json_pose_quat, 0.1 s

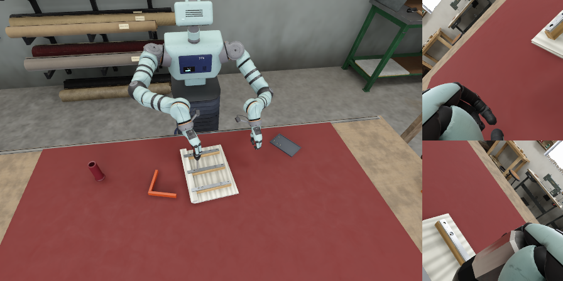R 687 -56 188, 1 3 -100, 94 34 2, 25, tips 11 19 104, 17 59 105, 4 54 104. L 612 248 84, 0 0 -100, -98 -22 0, 2, tips 14 -29 90, 15 -50 92, 6 -37 62. Base. Camera 1329 -89 981, -66 10 -75, 14 99 1
{"right": {"position": [0.687, -0.056, 0.188], "rotation": [0.005, -0.576, -0.817, -0.015], "gripper": 0.025, "thumb": [0.011, 0.019, 0.104], "index": [0.017, 0.059, 0.105], "middle": [0.004, 0.054, 0.104]}, "left": {"position": [0.612, 0.248, 0.084], "rotation": [0.001, 0.781, -0.625, 0.000], "gripper": 0.002, "thumb": [0.014, -0.029, 0.090], "index": [0.015, -0.050, 0.092], "middle": [0.006, -0.037, 0.062]}, "base": [0.000, 0.000, 0.000]}

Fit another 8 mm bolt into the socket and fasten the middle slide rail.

{"right": {"position": [0.688, -0.058, 0.183], "rotation": [0.008, -0.576, -0.817, -0.009], "gripper": 0.010, "thumb": [0.015, 0.041, 0.097], "index": [0.017, 0.044, 0.101], "middle": [0.004, 0.049, 0.102]}, "left": {"position": [0.614, 0.248, 0.083], "rotation": [0.002, 0.781, -0.625, 0.000], "thumb": [0.015, -0.029, 0.090], "index": [0.016, -0.050, 0.091]}}
